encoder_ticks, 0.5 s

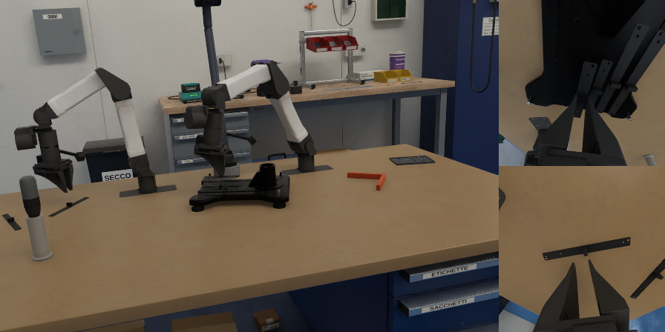R joints -84 7 111 63 90 38, 114 -557 822, 0 0 -100, 85 -53 0, 22. L joints 66 28 78 67 84 -42, 230 -56 844, -5 -16 -99, 95 -32 1, 16. Camera 1686 -300 1251, -94 22 -26, 24 97 -6
1093,2126,3308,2760,3074,2483,22,2800,2362,2931,2813,3001,1568,16

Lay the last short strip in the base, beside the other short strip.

1093,2126,3308,2760,3073,2483,22,2802,2366,2955,2792,3000,1566,6
